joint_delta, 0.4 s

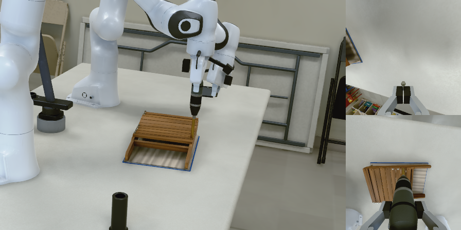R joints 14 11 23 119 -6 51 34, 522 -18 245, 0 0 -100, 11 -99 0, 37. L joints -33 16 24 139 22 37 -38, 521 394 98, -8 -35 -93, 15 92 -36, 2. Camera 830 -1692 751, -21 92 -34, 97 25 8

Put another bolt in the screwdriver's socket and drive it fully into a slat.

R517494512454505552523465 L491521518475687662720499
